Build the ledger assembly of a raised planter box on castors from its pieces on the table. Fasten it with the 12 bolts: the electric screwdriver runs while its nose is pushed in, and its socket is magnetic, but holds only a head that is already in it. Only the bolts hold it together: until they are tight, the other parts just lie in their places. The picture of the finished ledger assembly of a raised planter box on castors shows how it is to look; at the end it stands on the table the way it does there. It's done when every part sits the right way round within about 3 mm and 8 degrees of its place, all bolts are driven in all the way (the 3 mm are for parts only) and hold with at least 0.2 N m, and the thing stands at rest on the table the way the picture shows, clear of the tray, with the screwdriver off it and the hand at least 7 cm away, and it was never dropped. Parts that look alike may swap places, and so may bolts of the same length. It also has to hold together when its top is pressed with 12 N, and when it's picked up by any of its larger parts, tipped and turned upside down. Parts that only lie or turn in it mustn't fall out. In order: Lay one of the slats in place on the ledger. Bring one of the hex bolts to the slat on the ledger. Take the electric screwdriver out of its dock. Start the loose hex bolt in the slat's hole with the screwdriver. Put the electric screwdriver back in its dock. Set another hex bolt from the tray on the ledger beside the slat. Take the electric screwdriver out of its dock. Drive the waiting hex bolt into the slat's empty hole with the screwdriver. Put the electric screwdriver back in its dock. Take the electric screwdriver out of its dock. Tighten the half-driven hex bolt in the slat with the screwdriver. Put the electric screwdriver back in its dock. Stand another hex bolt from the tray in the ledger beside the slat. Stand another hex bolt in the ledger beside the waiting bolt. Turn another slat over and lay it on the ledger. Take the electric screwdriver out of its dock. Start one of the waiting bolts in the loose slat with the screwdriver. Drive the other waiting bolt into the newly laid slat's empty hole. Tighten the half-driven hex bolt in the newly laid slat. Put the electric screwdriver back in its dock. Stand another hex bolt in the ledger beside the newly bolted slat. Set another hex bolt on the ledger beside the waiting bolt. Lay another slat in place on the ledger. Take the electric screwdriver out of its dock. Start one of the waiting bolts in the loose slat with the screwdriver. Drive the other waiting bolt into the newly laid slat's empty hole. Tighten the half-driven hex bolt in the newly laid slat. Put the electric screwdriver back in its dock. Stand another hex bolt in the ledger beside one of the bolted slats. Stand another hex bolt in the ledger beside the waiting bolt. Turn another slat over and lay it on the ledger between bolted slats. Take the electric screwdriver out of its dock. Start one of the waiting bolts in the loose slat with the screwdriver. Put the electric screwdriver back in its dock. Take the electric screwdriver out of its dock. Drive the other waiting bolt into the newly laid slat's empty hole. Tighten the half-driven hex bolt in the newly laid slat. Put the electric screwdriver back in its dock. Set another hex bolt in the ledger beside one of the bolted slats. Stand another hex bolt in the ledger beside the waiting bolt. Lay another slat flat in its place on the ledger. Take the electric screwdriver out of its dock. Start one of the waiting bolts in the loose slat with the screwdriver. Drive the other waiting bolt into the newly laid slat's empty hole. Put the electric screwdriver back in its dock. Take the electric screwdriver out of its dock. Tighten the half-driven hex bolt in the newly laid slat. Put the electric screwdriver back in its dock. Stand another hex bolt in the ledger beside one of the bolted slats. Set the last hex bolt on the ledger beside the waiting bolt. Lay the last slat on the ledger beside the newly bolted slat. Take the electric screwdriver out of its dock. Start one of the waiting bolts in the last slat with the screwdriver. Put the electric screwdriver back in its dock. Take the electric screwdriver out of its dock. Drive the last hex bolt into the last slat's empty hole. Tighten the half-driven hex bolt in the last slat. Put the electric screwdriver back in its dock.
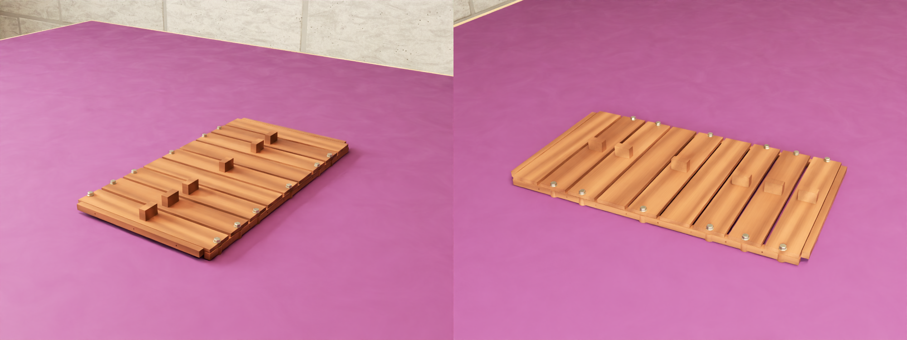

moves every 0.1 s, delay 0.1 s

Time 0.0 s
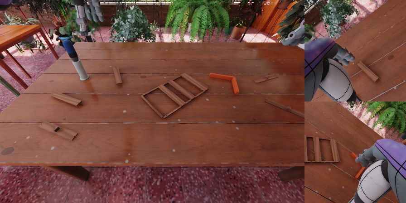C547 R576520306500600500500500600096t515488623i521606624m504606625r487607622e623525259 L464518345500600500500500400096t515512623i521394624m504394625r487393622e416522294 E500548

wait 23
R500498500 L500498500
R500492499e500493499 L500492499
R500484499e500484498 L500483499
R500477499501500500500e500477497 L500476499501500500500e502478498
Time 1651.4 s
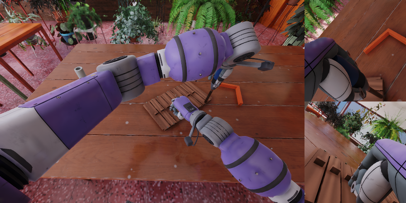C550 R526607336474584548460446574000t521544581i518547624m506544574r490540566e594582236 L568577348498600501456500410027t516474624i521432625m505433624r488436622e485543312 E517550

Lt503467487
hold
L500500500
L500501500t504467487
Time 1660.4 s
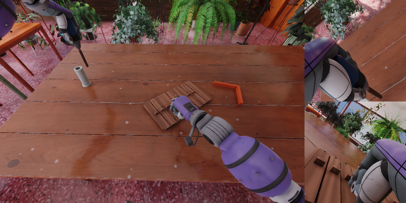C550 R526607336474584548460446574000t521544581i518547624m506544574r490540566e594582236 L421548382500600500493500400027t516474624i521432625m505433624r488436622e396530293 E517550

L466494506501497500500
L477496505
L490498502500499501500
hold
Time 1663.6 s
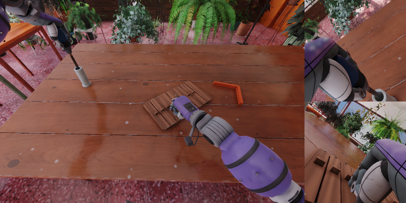C550 R526607336475584548460446574000t521544581i518547624m506544574r490540566e594582236 L408557385500600501497501400026t516474624i521432625m505433624r488436622e394532291 E517550

L500522499
L500523499
L501523500e498502496
L501521500500500501500
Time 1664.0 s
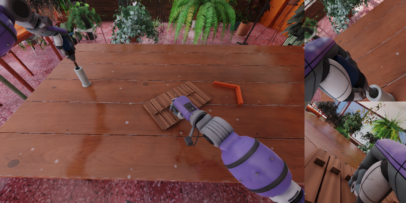C550 R526607336474584548460446574000t521544581i518547624m506544574r490540566e594582236 L408565385500600501497501400026t516474624i521432625m505433624r488436622e393534289 E517550

L500516500
L500511500
hold
hold
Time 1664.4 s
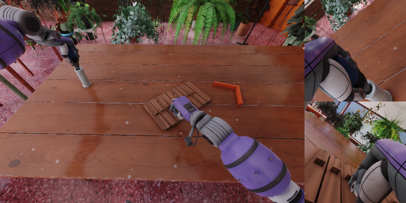C550 R526608336475584548460446574000t521544581i518547624m506544574r490540566e594582236 L408575385499600500497500400026t516474624i521432625m505433624r488436622e393536288 E517550

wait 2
L500500500
L499502500
L499505499
L500505499
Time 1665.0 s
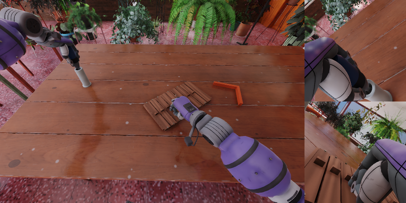C550 R526607336474584548460446574000t521544581i518547624m506544574r490540566e594582236 L408576385499600501497501400026t516474624i521432625m505433624r488436622e393536288 E517550

L500504499
L500504500
L500505500
L500505500
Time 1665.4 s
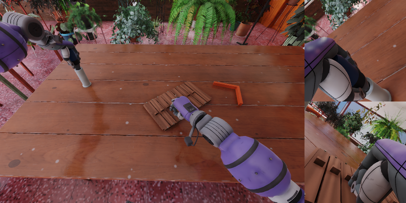C550 R526607336474584548460446574000t521544581i518547624m506544574r490540566e594582236 L408579385499600501497501400026t516474624i521432625m505433624r488436622e393536287 E517550

L500505499
L501504500
L500499500
hold
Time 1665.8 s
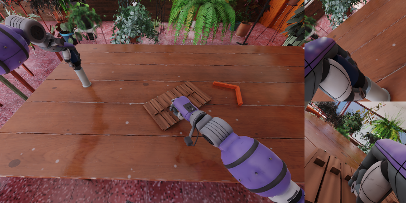C550 R526607336474584548460446574000t521544581i518547624m506544574r490540566e594582237 L408580385499600501497501400026t516474624i521432625m505433624r488436622e393537287 E517550

hold
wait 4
L500500500t502481495i499512497m500505499
L500500500500500499500t500498500i500501500m500501500
Lt500501500i500499500m500499500r500499500
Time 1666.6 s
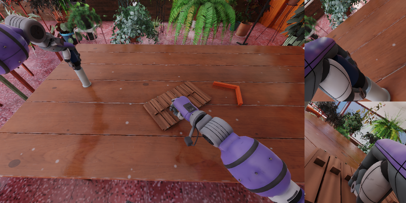C550 R526607336474584548460446574000t521544581i518547624m506544574r490540566e594582236 L408580385499600501497501400027t516474624i521432625m505433624r488436622e393537287 E517550

Lt500501500i500499500m500498500r500498500
Lt500501500i500498500m500498500r500497500
Lt500502500i500498500m500497500r500496500
Lt500509499i500492500m500492500r500489500
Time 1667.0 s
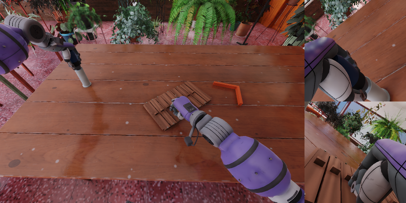C550 R526607336474584548460446574000t521544581i518547624m506544574r490540566e594582237 L408580385500600501497501400032t516477625i521430625m505431625r488434622e393537287 E517550

Lt500510499i500490500m500489500r500488500
Lt500507500i500494500m500493501r500490500
Li500498500
hold
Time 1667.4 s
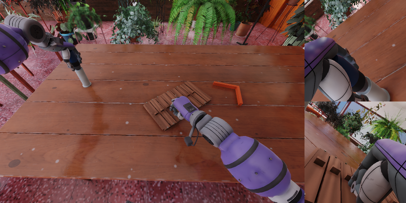C550 R526607336474584548460446574000t521544581i518547624m506544574r490540566e594582237 L408580385500600501497501400051t515486624i521421625m505421625r488421622e393537287 E517550

Lt500499500
Lt500503500i500496500m500496500r500496500
hold
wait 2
L500496500
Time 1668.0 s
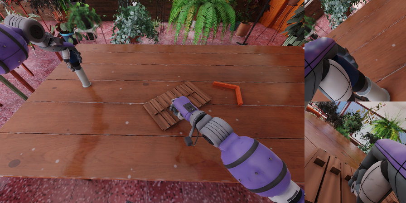C550 R526607336474584548460446574000t521544581i518547624m506544574r490540566e594582237 L408580385500600500497500400057t515489624i521417625m504417625r488417622e393537287 E517550

L500487500
L500476500
L499466500
L500461500
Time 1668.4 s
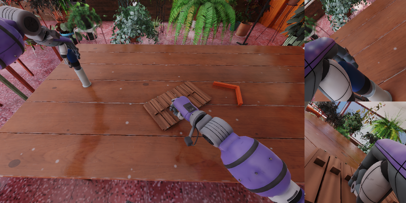C550 R526607336474584548460446574000t521544581i518547624m506544574r490540566e594582237 L408573385500600500497500400057t515489624i521417625m504417625r488416622e393536288 E517550

L500460500
L500464500
L500472500
L500483500
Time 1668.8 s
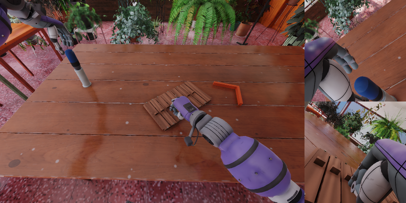C550 R526607336475584548460446574000t521544581i518547624m506544574r490540566e594582237 L408557385500600501497501400057t515489624i521417625m504417625r488416622e394532290 E517550

hold
hold
hold
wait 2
L500500501
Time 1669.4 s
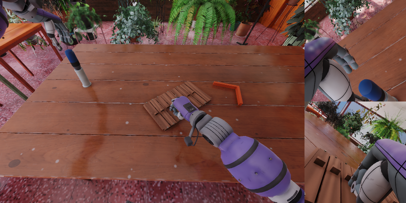C550 R526607336474584548460446574000t521544581i518547624m506544574r490540566e594582237 L408554385500600501497500400057t515489624i521417625m504417625r488416622e395531292 E517550

L499500502
L498500501500499500500
hold
L500500500
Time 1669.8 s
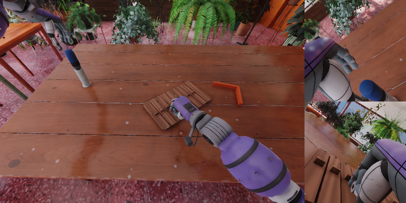C550 R526607336474584548460446574000t521544581i518547624m506544574r490540566e594582236 L407554385500600500498500400057t515489624i521417625m504417625r488416622e395531292 E517550

hold
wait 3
L500502500
L501510500
L501520499t500498500i500501500m500501500r500501500
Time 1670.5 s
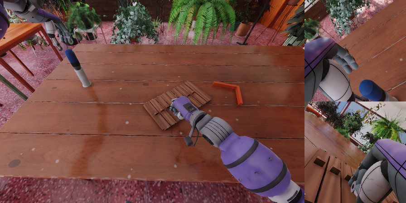C550 R526607336474584548460446574000t521544581i518547624m506544574r490540566e594582237 L407555385500600501498501400057t515489624i521417625m504417625r488416622e395532292 E517550

L501527499500501501500t500499500
L501530499t500499500r500502500
L500530500t500495500i500503500m500501500
L499527501t500490500i500505500m500503500r500502500
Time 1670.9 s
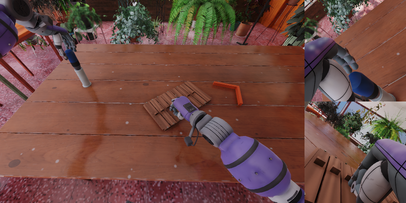C550 R526607336474584548460446574000t521544581i518547624m506544574r490540566e594582237 L408566385499600500497500400055t515488624i521418625m504418626r488418622e394534289 E517550

L499524501t500485498i500508499m500504499
L500520501t500503500i500499500m500501500
L501511500i500497500
Lt500510501e500497500
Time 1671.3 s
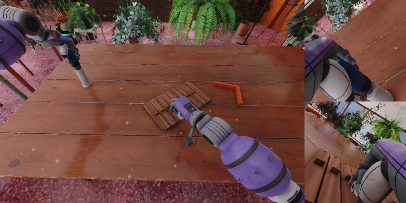C550 R526607336474584548460446574000t521544581i518547624m506544574r490540566e594582237 L408576385499600500497500400045t515481624i521422625m504421625r488419622e393537288 E517550

Lt500504500
Lt500501500
Lt500499500
L499501500
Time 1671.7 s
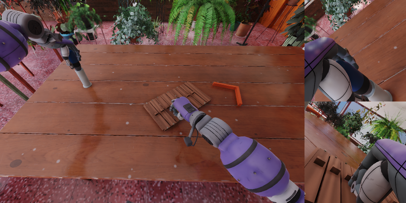C550 R526609337475584548460446574000t521544581i518547624m506544574r490540566e594583237 L408577385499600500497500400053t515488624i521420625m504420625r488419622e393537288 E517550

L499503500
L499505500
L500506500
L500506500
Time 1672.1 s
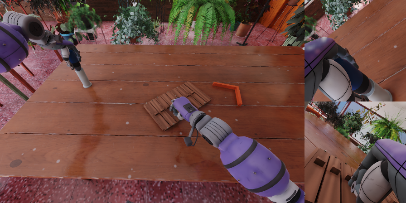C550 R526608337474584548460446574000t521544581i518547624m506544574r490540566e594583237 L407578385499600500497500400052t515487624i521420625m504420625r488419622e393537288 E517550

L500506499
L500505499499499500500
L500505500
L500505500500500500500
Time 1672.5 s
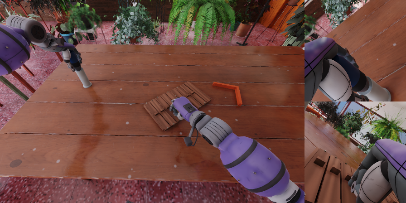C550 R526608337474584548460446574000t521544581i518547624m506544574r490540566e594583237 L408581385499600500497500400052t515487624i521420625m504420625r488419622e393538288 E517550

L499506500
L500500500
hold
hold
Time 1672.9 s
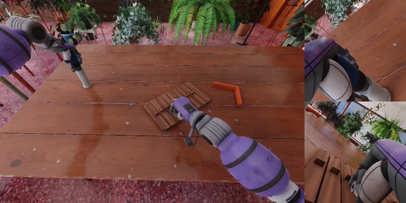C550 R526608337474584548460446574000t521544581i518547624m506544574r490540566e594583237 L407581385499600500497500400052t515487624i521420625m504420625r488419622e393538288 E517550

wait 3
Lt500498500i500502500m500502500r500502500
L499500499i500501500m500501500r500505500
Lt500488498i500506499m500504499r500506500
Lt501478496i500512499m500506499r500505500
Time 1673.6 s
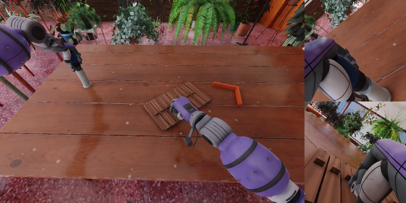C550 R526608337474584548460446574000t521544581i518547624m506544574r490540566e594583237 L407581385499600500497500400049t515485624i521421625m505421625r488422622e393538288 E517550

Lt502467491i499519497m500511498r500504500
Lt503470490i499518496m500511498r500504500
Lt502474491m500509498r500504500
Lt503470489i500518495m500506498r500505500
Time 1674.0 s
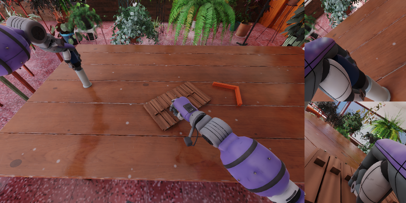C550 R526608337474584548460446574000t521544581i518547624m506544574r490540566e594583237 L407581385499600500497500400028t515474623i521429625m504431624r488428622e393538288 E517550

Lt503471490m500505499
Lt503469488m500506499
Li499518495
hold
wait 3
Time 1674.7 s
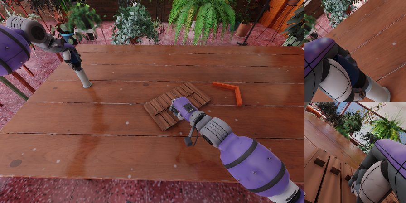C550 R526608337474584548460446574000t521544581i518547624m506544574r490540566e594583237 L407581385499600500497499400028t515473623i521430625m504432624r488432622e393538288 E517550

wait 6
L500495502501500500500
L500489502
L500485502m500506498
L500484501t504469488
L501489500501500500500
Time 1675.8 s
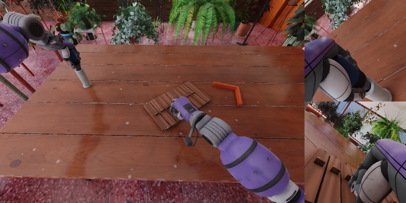C550 R526608337475584548460446574000t521544581i518547624m506544574r490540566e594583236 L407578385499600500497500400028t515473623i521429625m504431625r488432622e393537288 E517550

hold
hold
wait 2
L500497500
L500489500
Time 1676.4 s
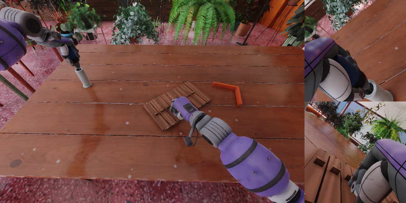C550 R526608337475584548460446574000t521544581i518547624m506544574r490540566e594583236 L408576385499600501497501400028t515473623i521429625m504431625r488432622e393537288 E517550

L500478500
L501470499
L502466499
L501465499
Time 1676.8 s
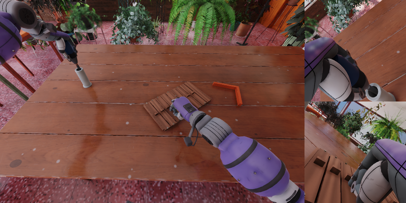C550 R526608337475584548460446574000t521544581i518547624m506544574r490540566e594583236 L408568385499600501497501400028t515473623i521429625m504431625r488432622e393535289 E517550

L500465499
L500469499
L501474500
L501484500
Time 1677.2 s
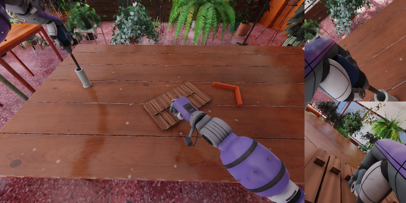C550 R526608337475584548460446574000t521544581i518547624m506544574r490540566e594583236 L408556385499600501497501400028t515473623i521429625m504431625r488432622e395532292 E517550

Lt505469488
hold
Li499519494
hold
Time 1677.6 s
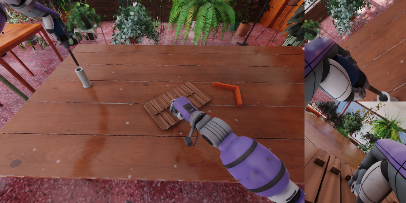C550 R526608337474584548460446574000t521544581i518547624m506544574r490540566e594583236 L408550385499600501497501400028t516473624i521429625m504431625r488432622e396531293 E517550

hold
L505497499500501500500
L512494497
L524497495500502500500
L536504492499504500500m501507497
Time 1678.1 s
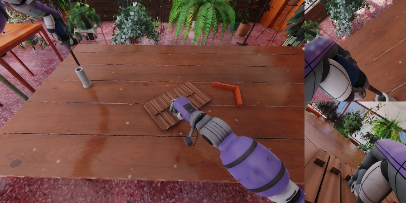C550 R526608337475584548460446574000t521544581i518547624m506544574r490540566e594583236 L410550384499600501496501400028t516473624i521429625m504432625r488432622e396531293 E517550

L544508492499505500500e503504502
L546508493499505500500t503470488
L546508493499505500500
L544509492499504500500m500506498
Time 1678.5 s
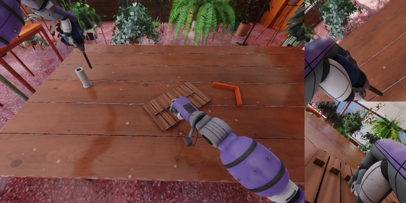C550 R526609337475584548460445574000t521544581i518547624m506544574r490540566e594583237 L428553381498600500490500400028t516473624i522429625m505432624r488432622e398533295 E517550

L545508491500504499500
L546508491500505499500
L546508492499505500500
L546508492499505500500e517506514
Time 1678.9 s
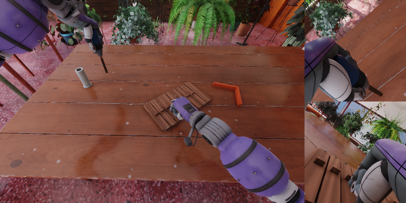C550 R526609337475584548460446574000t521544581i518547624m506544574r490540566e594583236 L444556378499600500485500401028t516473623i522429625m504431624r488432622e402537298 E517550

L547508492499505500500
L547508492500505500500
L545508492500504500500
L546509492499504500500
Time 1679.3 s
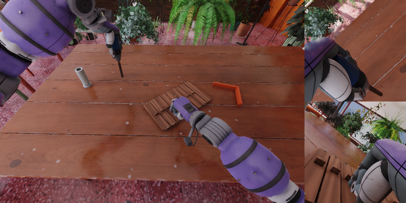C550 R526608337475584548460446574000t521544581i518547624m506544574r490540566e594583236 L467560375498600499477498403028t516473623i522429625m504431624r488432622e411540304 E517550

L547510492499505500500
L547510492500505499500e526505512
L547510491500505499500
L546508491500505500500
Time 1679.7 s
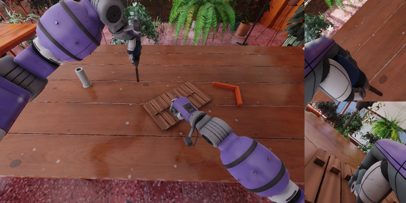C550 R526609337475584548460446574000t521544581i518547624m506544574r490540566e594583236 L487565371498600498470497405028t516473623i522429625m504431624r488432622e422544310 E517550

L546509491500504500500
L545508492500504500500
L545508492500505500500
L545509491499505500500
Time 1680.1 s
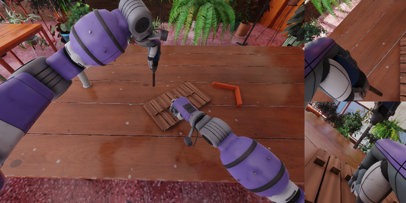C550 R526609337475584548460446574000t521544581i518547624m506544574r490540566e593583236 L504569368498600498465497406027t516473623i522429625m504431624r488432622e435546314 E517550

L544508491500504500500e532501505
L542507491500504500500
L534505493500504500500
L525503495
